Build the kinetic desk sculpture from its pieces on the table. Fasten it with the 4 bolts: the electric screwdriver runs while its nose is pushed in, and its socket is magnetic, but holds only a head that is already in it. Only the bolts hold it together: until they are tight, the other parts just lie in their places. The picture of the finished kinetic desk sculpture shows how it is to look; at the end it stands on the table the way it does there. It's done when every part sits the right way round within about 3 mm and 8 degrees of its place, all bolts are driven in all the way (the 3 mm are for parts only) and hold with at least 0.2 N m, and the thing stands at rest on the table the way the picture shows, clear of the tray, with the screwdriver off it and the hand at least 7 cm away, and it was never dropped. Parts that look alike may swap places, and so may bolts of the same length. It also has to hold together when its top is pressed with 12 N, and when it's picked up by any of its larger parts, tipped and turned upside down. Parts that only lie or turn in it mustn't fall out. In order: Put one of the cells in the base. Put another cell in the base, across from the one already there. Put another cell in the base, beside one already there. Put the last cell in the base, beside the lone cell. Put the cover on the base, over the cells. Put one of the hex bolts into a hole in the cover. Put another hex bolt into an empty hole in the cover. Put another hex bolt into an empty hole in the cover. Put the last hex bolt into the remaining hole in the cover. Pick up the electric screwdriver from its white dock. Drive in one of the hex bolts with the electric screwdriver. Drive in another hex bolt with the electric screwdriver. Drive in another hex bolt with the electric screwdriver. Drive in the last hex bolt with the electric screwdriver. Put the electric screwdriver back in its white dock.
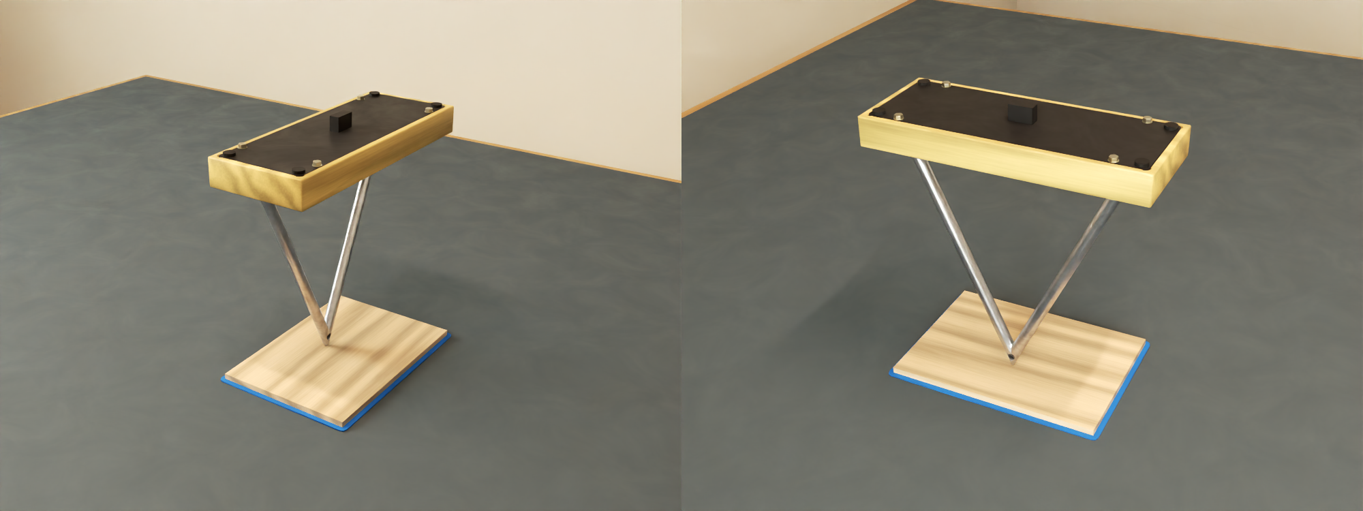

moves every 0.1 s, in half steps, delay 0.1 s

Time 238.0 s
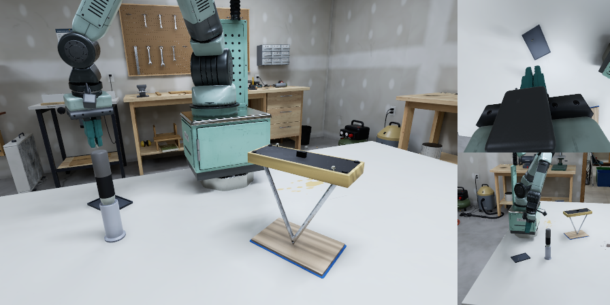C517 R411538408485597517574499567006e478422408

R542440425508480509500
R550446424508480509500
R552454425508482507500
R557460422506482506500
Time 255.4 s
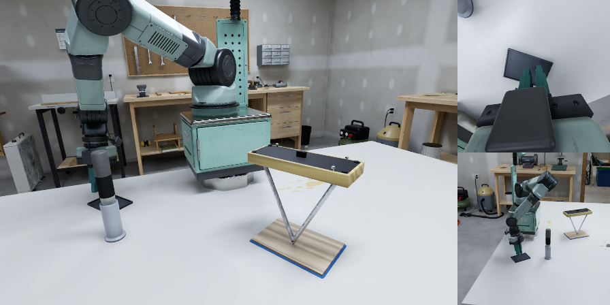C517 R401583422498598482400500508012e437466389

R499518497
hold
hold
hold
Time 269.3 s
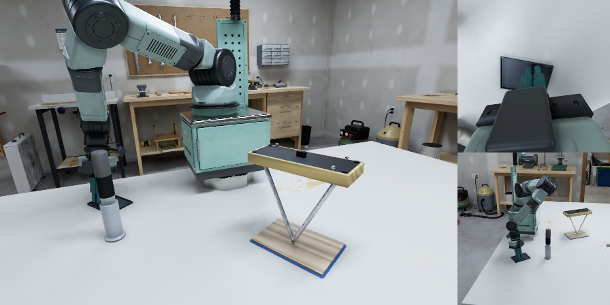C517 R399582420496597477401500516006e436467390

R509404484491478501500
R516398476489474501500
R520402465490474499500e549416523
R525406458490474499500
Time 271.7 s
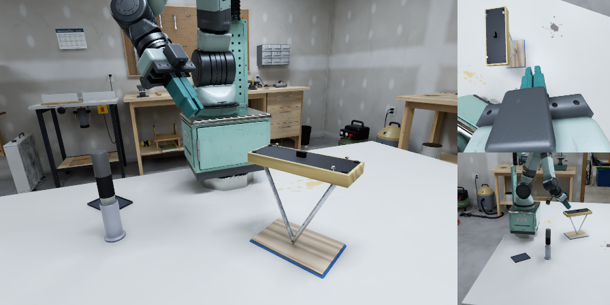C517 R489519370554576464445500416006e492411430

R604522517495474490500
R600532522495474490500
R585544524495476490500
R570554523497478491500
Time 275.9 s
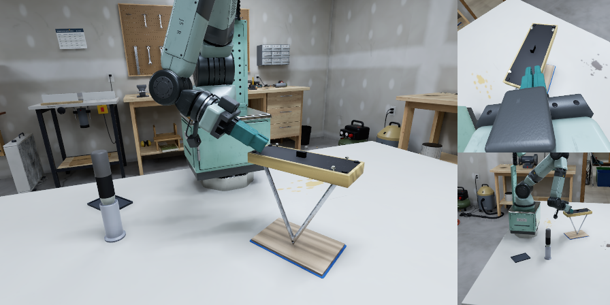C517 R516537377584549475472500404006e498433396

R501504503
R502504501499500497500
R500502500499500496500
R500502500500500494500
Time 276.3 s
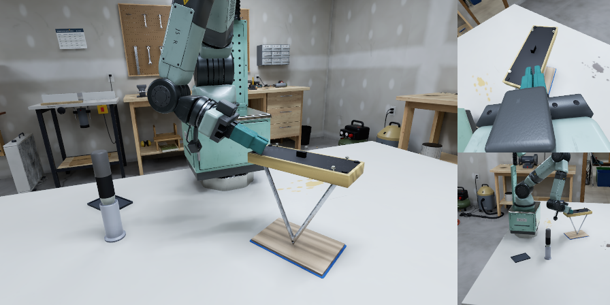C517 R516538377586545475472500404006e497436393

R500502500497500495500
R500500500496500492500
R500500500497500489500
R500500500496500486500
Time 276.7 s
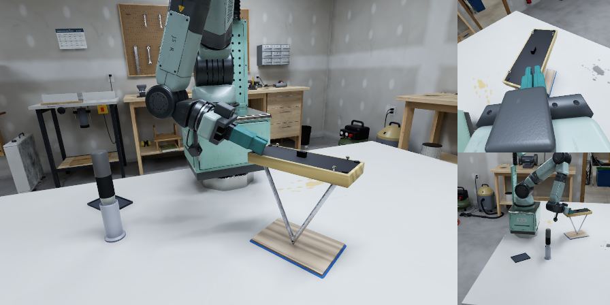C517 R516537377588539474472500404006e494439390

R497500501495500484500
R497500501494500479500
R496502499493500477500
R496502499494500479500e460538474
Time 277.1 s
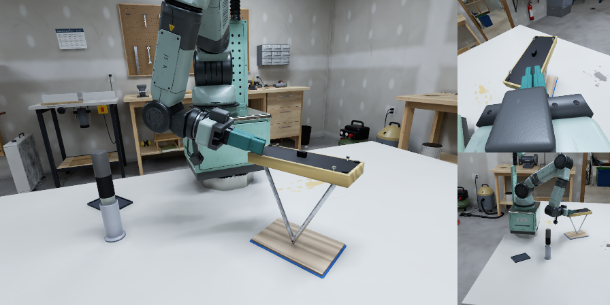C517 R516537377594522472472500404006e488447384

R497502501497500484500e461526485
R500502500497500491500e468512494
R500500500
Re487496502
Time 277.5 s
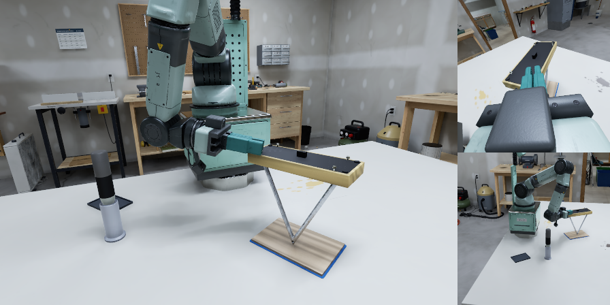C517 R515538377595516472472500404006e481451382

hold
hold
hold
hold
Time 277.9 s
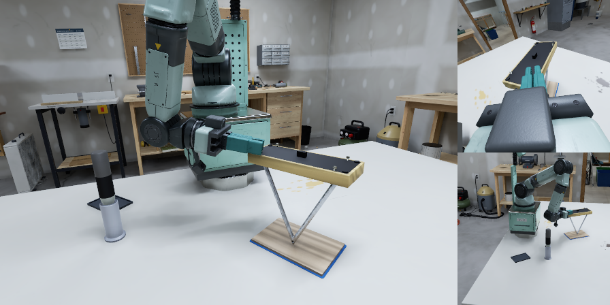C517 R515538377595516472472500404006e480450382

hold
hold
hold
hold
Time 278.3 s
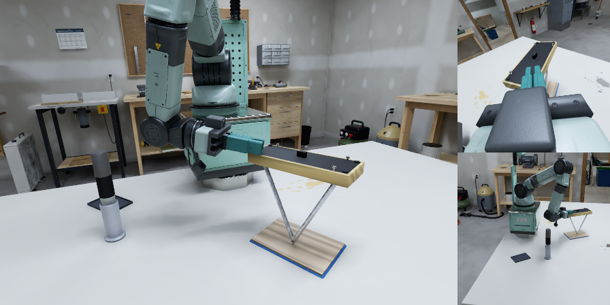C517 R515538377595516472472500404006e480450382

hold
hold
hold
hold
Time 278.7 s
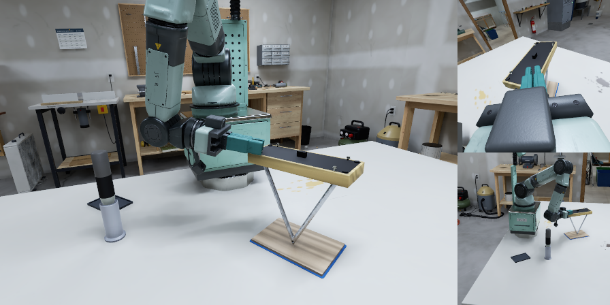C517 R515538377595516472472500404006e480450382

hold
hold
hold
hold
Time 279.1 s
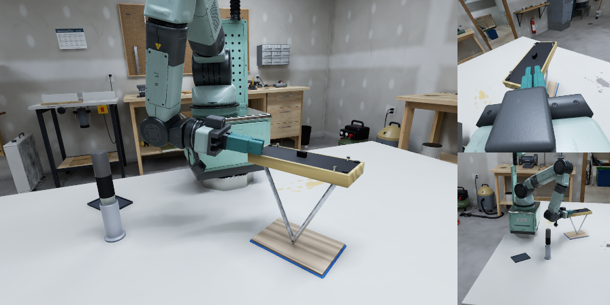C517 R515538377595516472472500404006e480450382

hold
hold
hold
hold
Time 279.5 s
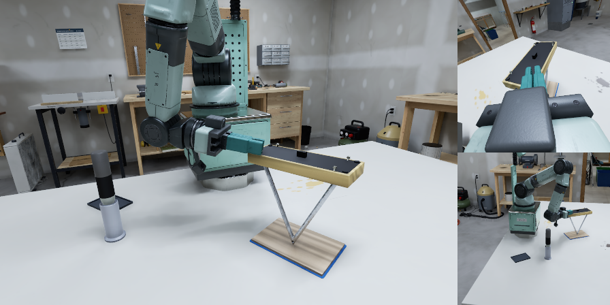C517 R515538377595516472472500404006e480450382

hold
hold
hold
hold
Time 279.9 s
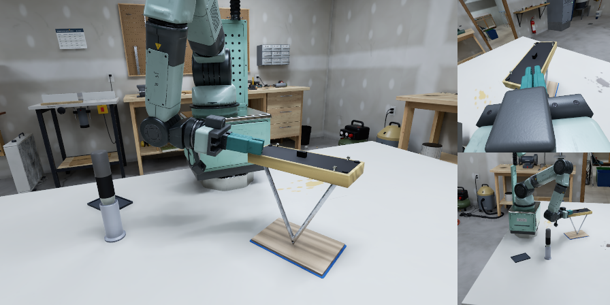C517 R515538377595516472472500404006e480450382

hold
hold
hold
hold
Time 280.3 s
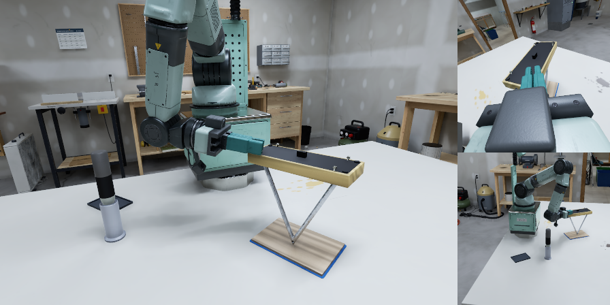C517 R515538377595516472472500404006e480450382

hold
hold
hold
hold
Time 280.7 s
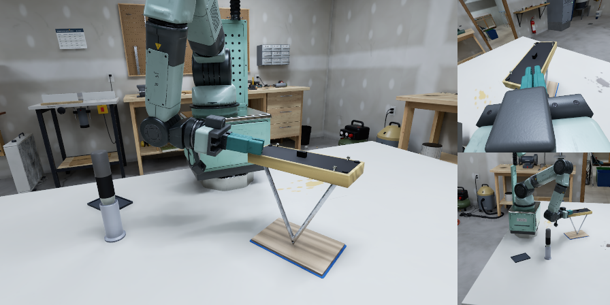C517 R515538377595516472472500404006e480450382

hold
hold
hold
hold
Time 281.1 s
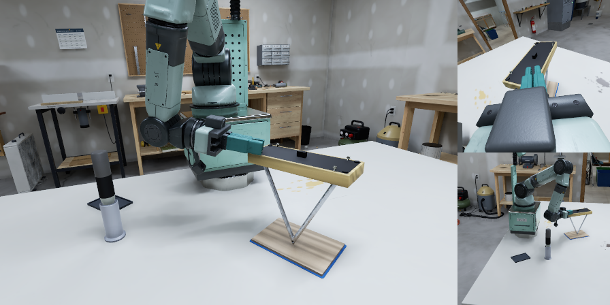C517 R515538377595516472472500404006e480450382

hold
hold
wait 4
R500500500500500500514
R500500500500500500506
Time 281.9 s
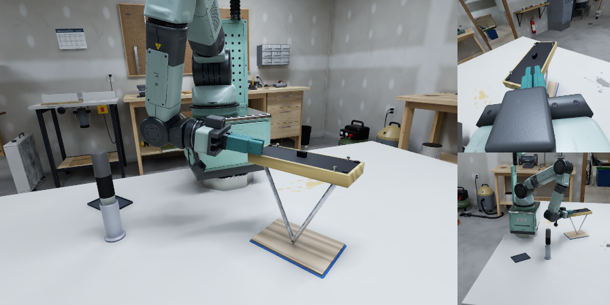C517 R515538377595516472472500404006e480450382

hold
hold
hold
hold
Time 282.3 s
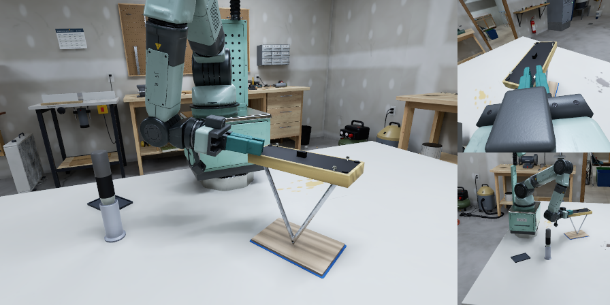C517 R515538377595516472472500404012e480450382

R500498500
R501490498
R495476490499504502540
R482458473501510504540
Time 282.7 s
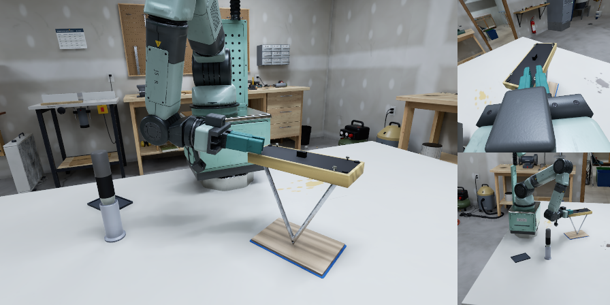C517 R515535376594516471471500404012e480447384

R461452458504514508540
R434460451506516513540
R414472455508520520540
R407480463511520525500e494454544
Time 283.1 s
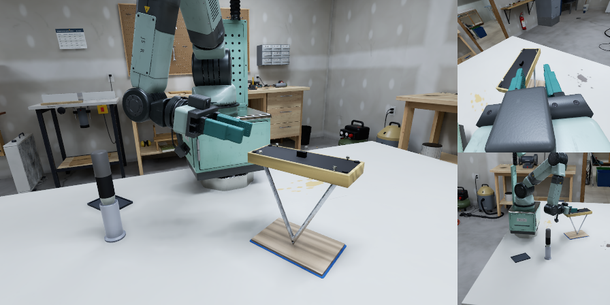C517 R502526367588527461459500409055e478434394

R402486472514518528500
R397492479515516530500
R395496486518516533500
R396498495522516537500
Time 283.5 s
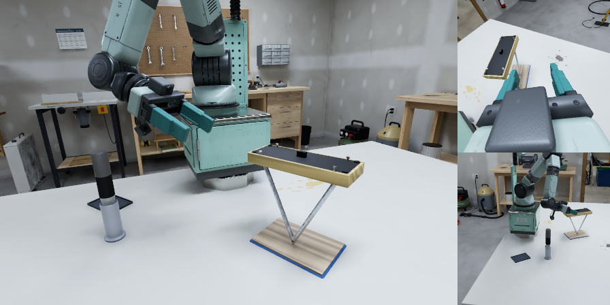C517 R480524362574550455448500415066e477426403

R395500505525514538500e515476530
R396504514527512538500
R394506520530512542500
R394508526532510544500
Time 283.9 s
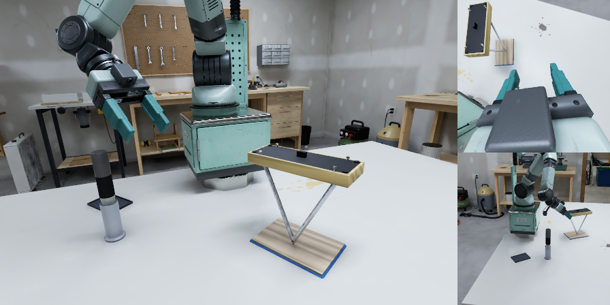C517 R456525365551577462439500421066e480422408

R397508531534508543500
R403508538534506543500
R414512543535506541500e533518475
R426518551534504538500
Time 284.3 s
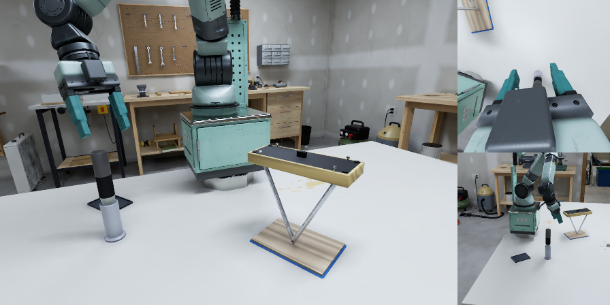C517 R435526373521596481435500424066e485423406

R445526551530502535500
R469530542524500529500
R489528526517500518500
R498518512
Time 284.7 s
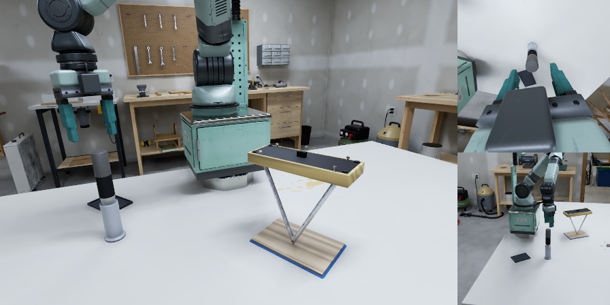C517 R427531381501600499434499425066e492428400

R503510505
hold
hold
hold
hold
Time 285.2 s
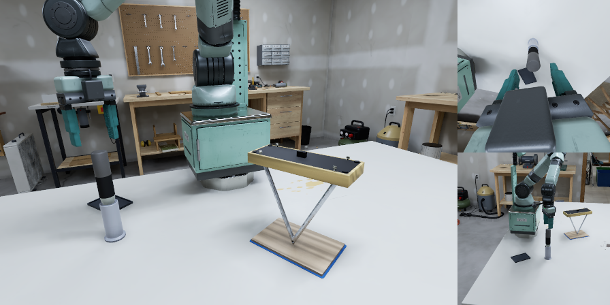C517 R427533382500600500434500425066e492429400

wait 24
R500502500502500501484
R500510500
R500524500
R502546501
R502564501
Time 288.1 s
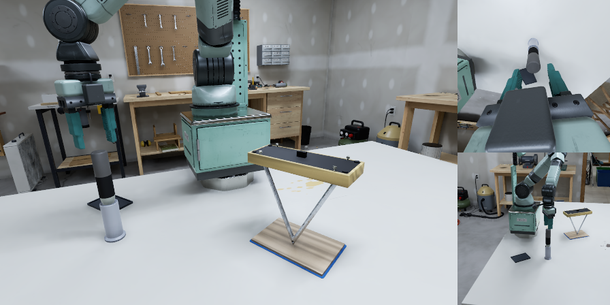C517 R427537382500600500434500425050e491432397

R502574501
R501578498
R501566498
R501546498
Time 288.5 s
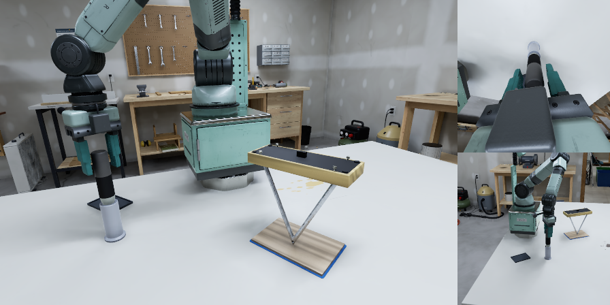C517 R427553382500600501434501425050e486439389

R502526501
R502512501
R500504500
hold
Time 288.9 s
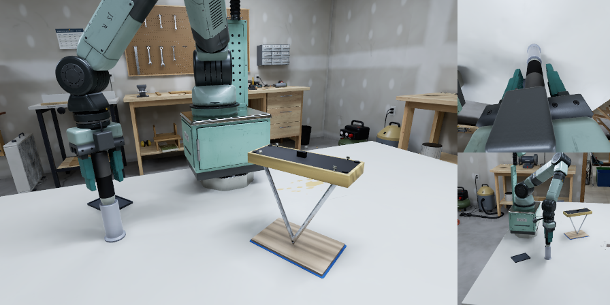C517 R428558382500600501434500425050e485441388

R500500500500500500460
R500500500500500500460
R500500500500500500460
R500500500500500500460
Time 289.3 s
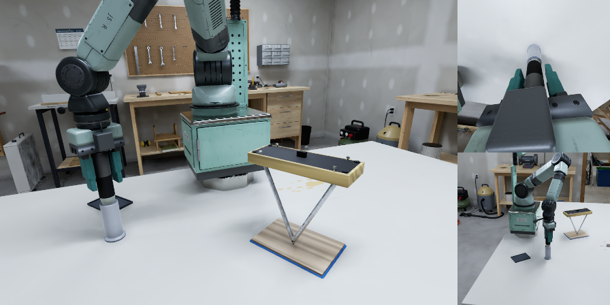C517 R427558382500600500434500425034e485441388

R500500500500500500466
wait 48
R500492500
R500480500
R500454500
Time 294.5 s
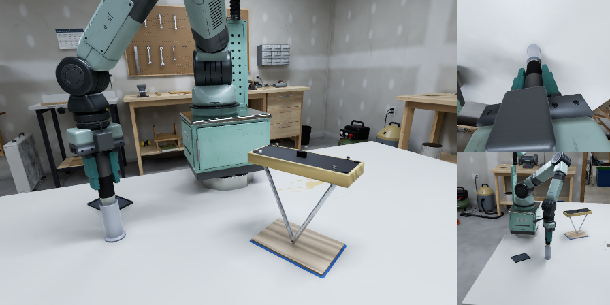C517 R428557382500600501434500425034e485440389

R500428500
R497412501
R499404502
R515408501
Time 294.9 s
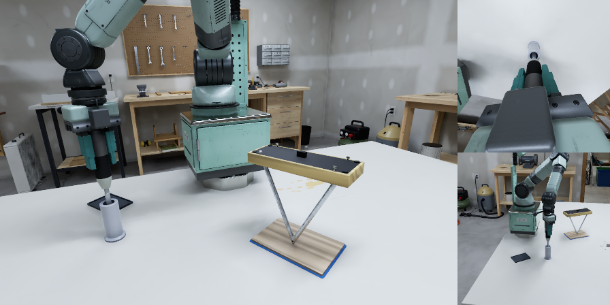C517 R427541382500600500434500425034e491431397

R534414499
R556428497
R573442495
R584450494
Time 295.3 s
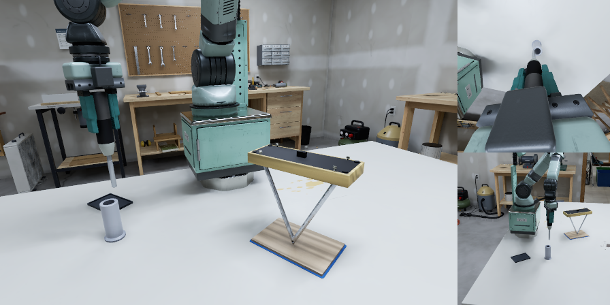C517 R437524382500600500434500425034e504423410

R589452493
R590458494
R590464496
R591466492
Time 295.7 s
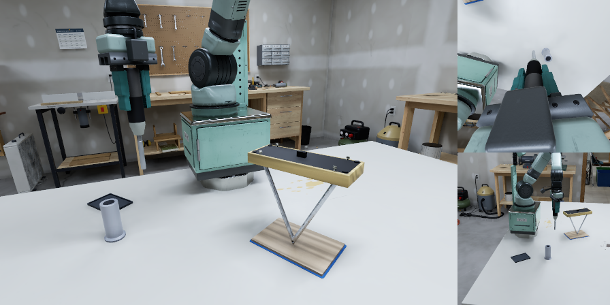C517 R456514380500600500434500425034e518420423

R594464491
R594464491
R593466493e551508555
R592470495
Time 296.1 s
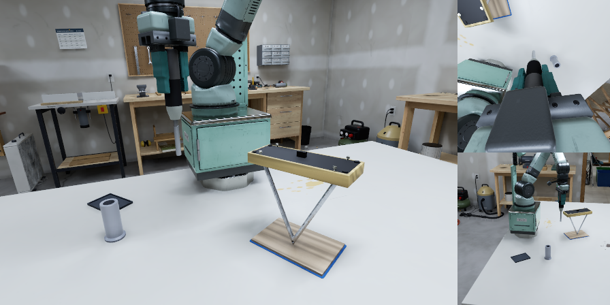C517 R479506378500600500434500425034e531421436

R592472495
R592476495
R595478493
R595486493e536520537
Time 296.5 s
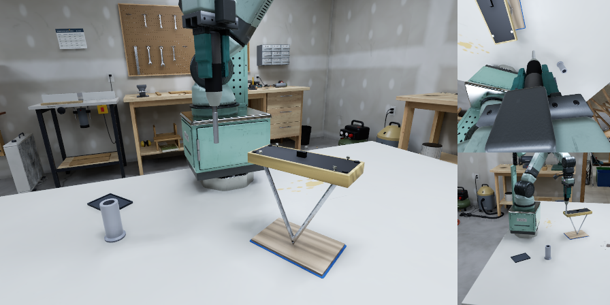C517 R497501377500600500433500425034e542426445

R589494493
R570508493
R548518495
R527518496
